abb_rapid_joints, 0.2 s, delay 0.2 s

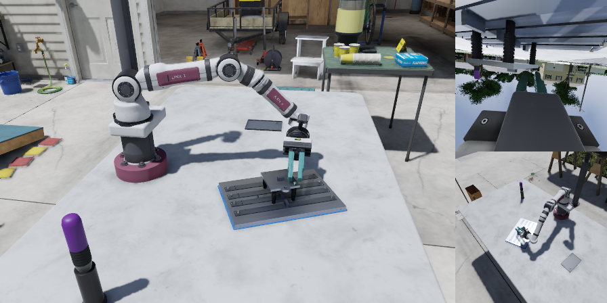R joints -14 76 59 -102 106 -78, 502 -105 844, 0 -96 -29, 100 1 -2, 14. Camera 501 -946 1355, -19 87 -46, 98 20 -3
MoveAbsJ [-14.3,76.4,58.5,-101.9,106.2,-78.4], vmax, fine, tool0;
g_MoveTo 14.0;

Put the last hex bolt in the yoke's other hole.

MoveAbsJ [-19.1,69.7,61.4,-94.1,99.3,-77.9], vmax, fine, tool0;
